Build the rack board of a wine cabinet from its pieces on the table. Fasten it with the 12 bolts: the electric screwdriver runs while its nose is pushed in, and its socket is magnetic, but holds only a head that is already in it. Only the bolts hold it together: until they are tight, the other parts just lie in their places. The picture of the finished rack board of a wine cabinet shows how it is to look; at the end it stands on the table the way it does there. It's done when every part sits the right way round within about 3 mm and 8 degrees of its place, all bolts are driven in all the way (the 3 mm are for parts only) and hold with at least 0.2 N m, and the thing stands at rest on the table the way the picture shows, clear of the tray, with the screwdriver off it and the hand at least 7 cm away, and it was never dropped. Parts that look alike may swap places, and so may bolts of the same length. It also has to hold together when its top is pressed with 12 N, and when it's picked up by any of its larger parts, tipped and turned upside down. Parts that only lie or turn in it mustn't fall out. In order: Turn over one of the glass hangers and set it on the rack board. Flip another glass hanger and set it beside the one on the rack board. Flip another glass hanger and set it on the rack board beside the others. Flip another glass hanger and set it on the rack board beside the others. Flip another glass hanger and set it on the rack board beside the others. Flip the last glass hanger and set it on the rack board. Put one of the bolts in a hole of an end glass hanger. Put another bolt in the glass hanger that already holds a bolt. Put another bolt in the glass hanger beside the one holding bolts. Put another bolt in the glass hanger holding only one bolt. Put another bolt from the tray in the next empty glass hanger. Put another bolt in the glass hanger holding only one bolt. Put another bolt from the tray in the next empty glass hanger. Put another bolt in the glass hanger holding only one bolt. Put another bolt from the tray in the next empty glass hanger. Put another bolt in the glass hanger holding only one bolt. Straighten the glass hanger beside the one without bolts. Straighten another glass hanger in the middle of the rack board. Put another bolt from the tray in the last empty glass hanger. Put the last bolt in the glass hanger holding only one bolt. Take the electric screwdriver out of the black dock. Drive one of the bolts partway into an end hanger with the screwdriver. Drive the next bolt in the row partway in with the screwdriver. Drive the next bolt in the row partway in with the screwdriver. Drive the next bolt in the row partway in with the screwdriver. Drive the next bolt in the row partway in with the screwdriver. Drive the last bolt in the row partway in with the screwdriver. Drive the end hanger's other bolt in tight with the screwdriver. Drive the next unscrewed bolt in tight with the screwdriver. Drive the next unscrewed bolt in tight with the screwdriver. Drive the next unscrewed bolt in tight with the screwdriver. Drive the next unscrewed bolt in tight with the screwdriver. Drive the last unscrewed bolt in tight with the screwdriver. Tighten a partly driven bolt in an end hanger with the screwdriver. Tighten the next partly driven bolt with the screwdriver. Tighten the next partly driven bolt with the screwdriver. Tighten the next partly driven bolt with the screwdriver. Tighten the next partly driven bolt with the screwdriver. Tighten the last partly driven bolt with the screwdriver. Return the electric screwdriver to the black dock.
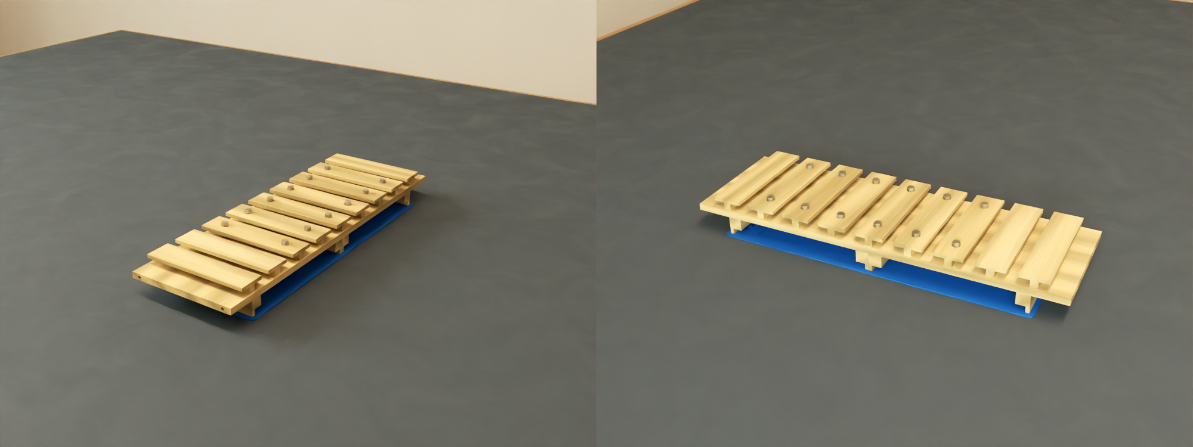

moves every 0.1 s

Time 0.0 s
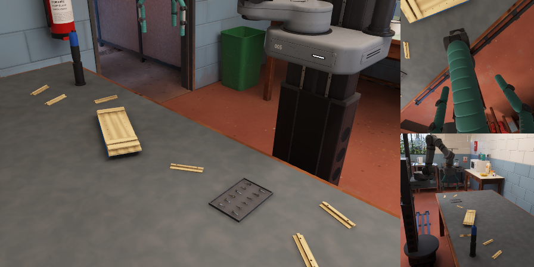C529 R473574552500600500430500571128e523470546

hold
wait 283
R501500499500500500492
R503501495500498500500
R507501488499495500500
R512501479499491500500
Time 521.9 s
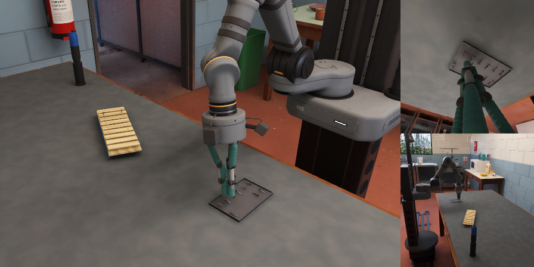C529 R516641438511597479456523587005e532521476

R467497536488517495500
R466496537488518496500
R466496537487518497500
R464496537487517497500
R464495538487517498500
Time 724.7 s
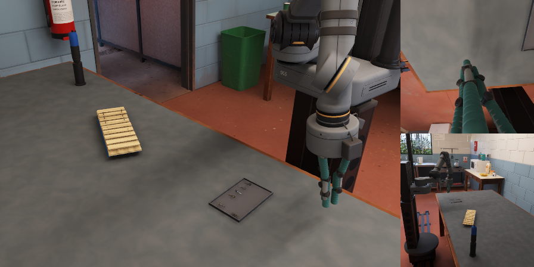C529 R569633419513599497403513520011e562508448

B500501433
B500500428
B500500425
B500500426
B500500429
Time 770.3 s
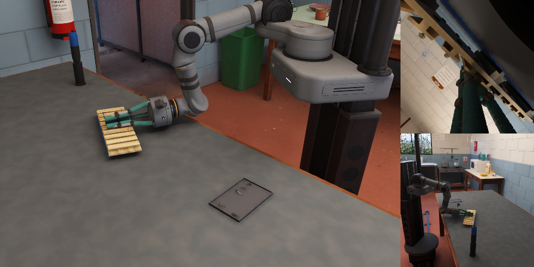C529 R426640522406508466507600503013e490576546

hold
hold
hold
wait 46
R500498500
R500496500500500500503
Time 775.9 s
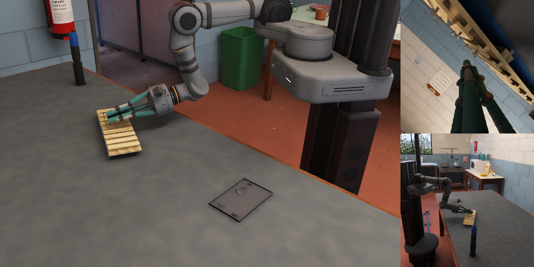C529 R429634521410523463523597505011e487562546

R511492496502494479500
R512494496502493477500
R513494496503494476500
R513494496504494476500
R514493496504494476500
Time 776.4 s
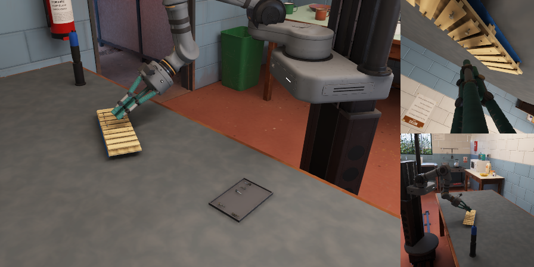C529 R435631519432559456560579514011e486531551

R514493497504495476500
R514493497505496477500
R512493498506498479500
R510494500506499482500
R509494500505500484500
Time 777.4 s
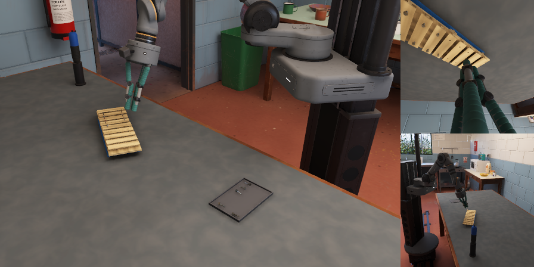C529 R447624518479592468594528518011e495506542

R516491502504522487500
R517491505504529490500
R518491507503534491500
R518490508503537492500
R517490509502538492500
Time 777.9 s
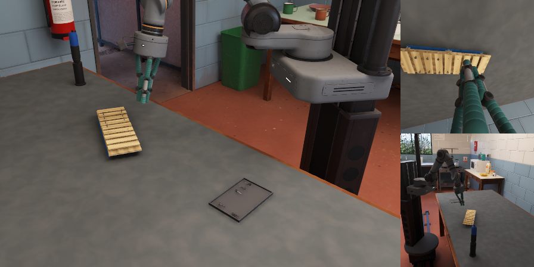C529 R456618522483597485591510461011e503500534

R516491511501538492500
R515492511500535492500
R514494511500531493500
R511495508499524494500
R508496505499517496500
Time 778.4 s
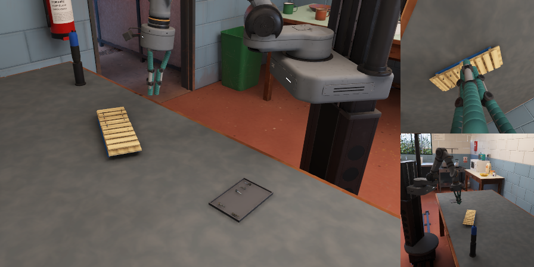C529 R462614527487599492558500418011e510496530

R504497503500509498500
R502499501500503499500
R500500500500501499500
R500500500
hold
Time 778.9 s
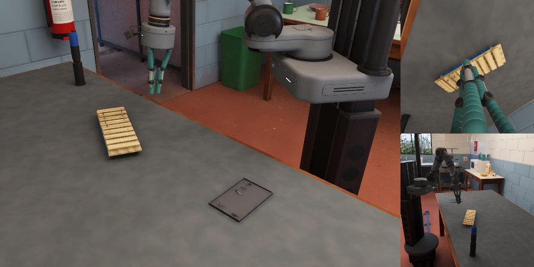C529 R463613528488599492553500415011e511496530

hold
B499501500
B495507500
B487518500
B478531500
B471541499
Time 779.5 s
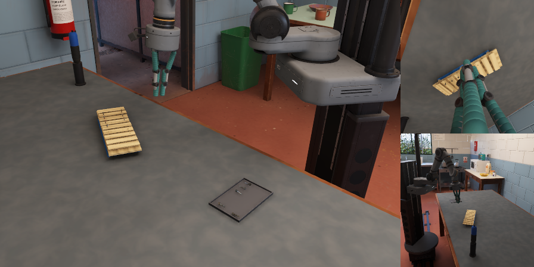C529 R469613522489599492553499415011e517496524

B467546499
B468545499
B472540500
B479530500
B487518500
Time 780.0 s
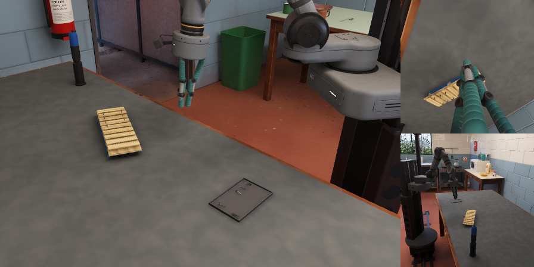C529 R489613502488599493553500415011e536496505

B496506502
B501499510
B501498522
B500500536
B500501548
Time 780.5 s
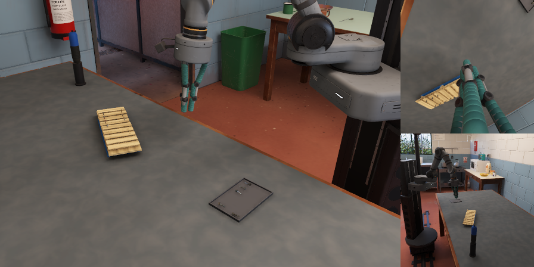C529 R490613494489599492558499418011e538496499

B500500559
B499500567
B500500572
B500501575
B500500576
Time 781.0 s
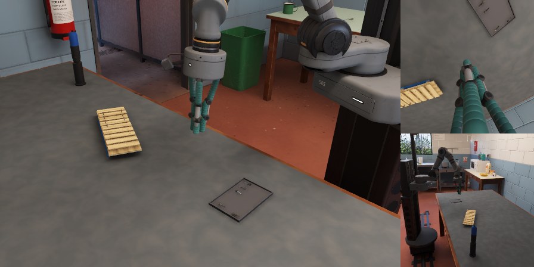C529 R499613461491599490576500435011e544496477

B500500574
B500500569
B500500562
B500500553
B500500542
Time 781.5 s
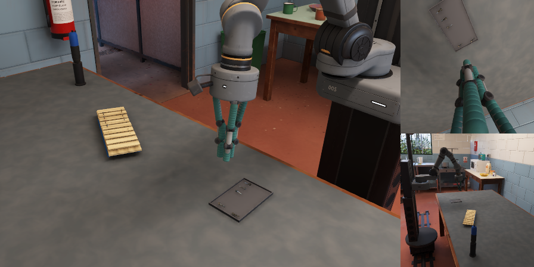C529 R515613432494599488590500456011e555496459

B500500529
B500500516
hold
hold
hold
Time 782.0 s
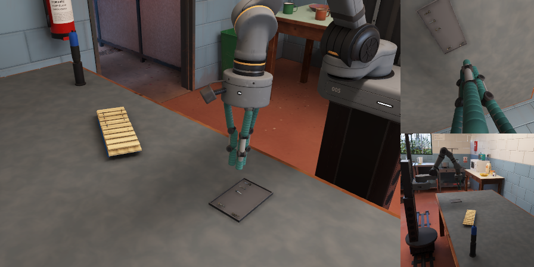C529 R520613426495599487592500461011e558496455

hold
hold
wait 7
R500504500
R500511500e500511500
R500520500e502521501
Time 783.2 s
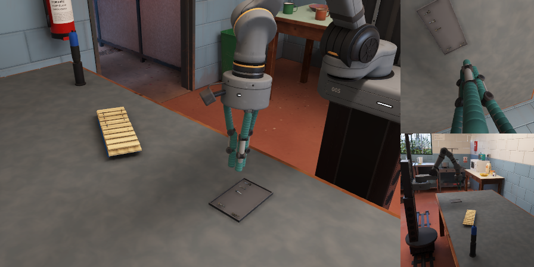C529 R520615426495599487592500461011e557497455

R500525500e502527502
R500528500e502529502
R500528500e502531502
R500526500e503530503
R500521500e504526505
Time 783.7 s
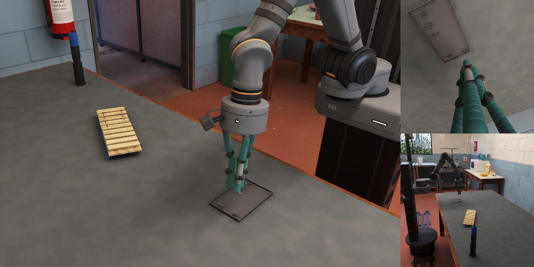C529 R520630426495599487592500461011e557511454

R500514500e504519506
hold
R500501500
hold
hold
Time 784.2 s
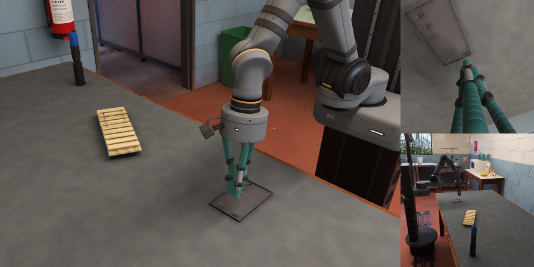C529 R520633426495599487592500461011e558516455

hold
hold
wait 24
R500503500
R500514500500502500500
R501524500500503500500
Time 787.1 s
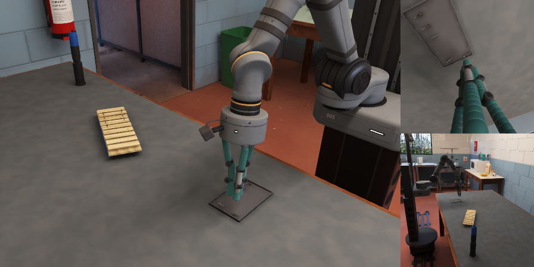C529 R520636426495599487592500460011e556517454

R500528499499504500500
R499524500499503500500
R499513501500502500500
hold
hold
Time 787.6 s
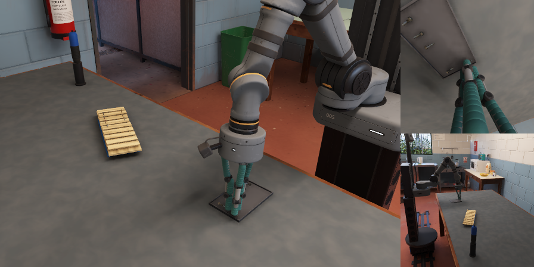C529 R520645426495599487590499456011e550521450

hold
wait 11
R500501501
hold
hold
hold
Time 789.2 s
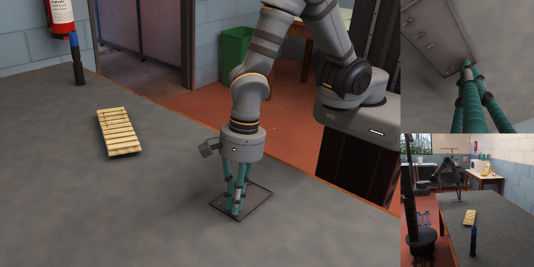C529 R520645426494599487590499456011e550521450

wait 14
R499501500
R499503500
R499504500
R500504500
hold
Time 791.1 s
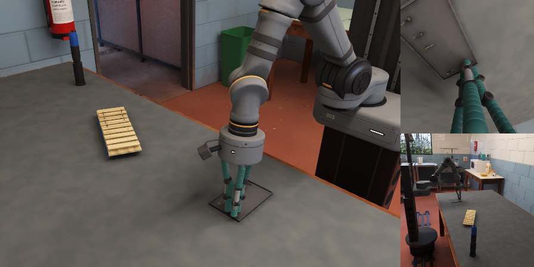C529 R520647426494599487590499456011e549522450

R502501499
R503500499
R503500499
R502501499
R502501499
